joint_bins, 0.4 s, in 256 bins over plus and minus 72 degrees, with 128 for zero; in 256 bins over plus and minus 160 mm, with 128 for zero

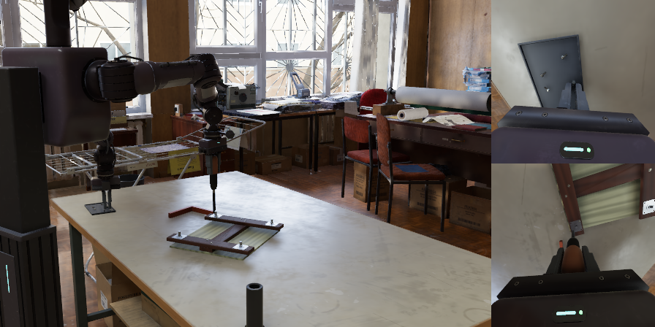R joints 95 13 -119 61 -68 17 50, 601 -123 203, 1 0 -100, -100 0 -1, 34. L joints 65 48 -103 70 -54 -5 -18, 482 346 15, 0 0 -100, 77 -64 0, 7. Torso joints 823. Base. Camera -931 -1360 651, 80 57 -21, 58 -82 0

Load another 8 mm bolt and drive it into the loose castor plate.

128 128 128 127 128 128 128 2 128 128 128 128 128 128 128 0 128 128 128 128
